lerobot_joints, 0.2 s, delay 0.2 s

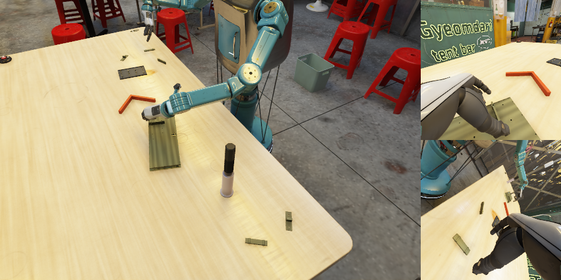R joints 1 54 28 94 93 -87 -97, 414 -483 93, 37 -6 -93, 16 99 0, 49, tips 15 3 126, 16 90 126, 6 44 75. L joints 63 34 -48 54 97 -56 -12, 637 216 66, -20 -54 -82, -94 33 1, 52, tips 16 -1 125, 15 -93 126, 6 -43 74. Torso joints 254. Base. Camera 883 1118 833, -35 -61 -71, -87 49 1
{"right_j1.pos": 0.5, "right_j2.pos": 53.7, "right_j3.pos": 27.7, "right_j4.pos": 93.6, "right_j5.pos": 92.5, "right_j6.pos": -86.9, "right_j7.pos": -97.0, "right_grip.pos": 51, "right_thumb_x.pos": 15.4, "right_thumb_y.pos": 2.8, "right_thumb_z.pos": 126.1, "right_index_x.pos": 15.6, "right_index_y.pos": 90.5, "right_index_z.pos": 125.6, "right_middle_x.pos": 6.2, "right_middle_y.pos": 43.5, "right_middle_z.pos": 74.5, "left_j1.pos": 63.4, "left_j2.pos": 33.9, "left_j3.pos": -48.4, "left_j4.pos": 53.7, "left_j5.pos": 96.8, "left_j6.pos": -56.5, "left_j7.pos": -11.7, "left_grip.pos": 54, "left_thumb_x.pos": 15.6, "left_thumb_y.pos": -0.9, "left_thumb_z.pos": 124.7, "left_index_x.pos": 15.1, "left_index_y.pos": -92.7, "left_index_z.pos": 125.7, "left_middle_x.pos": 6.4, "left_middle_y.pos": -43.4, "left_middle_z.pos": 74.1, "t1.pos": 254.4, "forward.pos": 0.0, "left.pos": 0.0, "turn_left.pos": 0.0}

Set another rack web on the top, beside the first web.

{"right_j1.pos": 0.6, "right_j2.pos": 51.0, "right_j3.pos": 24.7, "right_j4.pos": 90.1, "right_j5.pos": 90.3, "right_j6.pos": -84.2, "right_j7.pos": -101.7, "right_grip.pos": 33, "right_thumb_x.pos": 15.4, "right_thumb_y.pos": 13.8, "right_thumb_z.pos": 109.5, "right_index_x.pos": 16.7, "right_index_y.pos": 72.0, "right_index_z.pos": 107.3, "right_middle_x.pos": 6.2, "right_middle_y.pos": 43.0, "right_middle_z.pos": 74.0, "left_j1.pos": 63.4, "left_j2.pos": 33.9, "left_j3.pos": -48.4, "left_j4.pos": 53.7, "left_j5.pos": 96.9, "left_j6.pos": -56.5, "left_j7.pos": -11.7, "left_grip.pos": 54, "left_thumb_x.pos": 15.6, "left_thumb_y.pos": -1.2, "left_thumb_z.pos": 124.7, "left_index_x.pos": 15.1, "left_index_y.pos": -92.8, "left_index_z.pos": 125.7, "left_middle_x.pos": 6.4, "left_middle_y.pos": -43.5, "left_middle_z.pos": 73.8, "t1.pos": 254.4, "forward.pos": 0.1, "left.pos": 0.1, "turn_left.pos": 0.0}
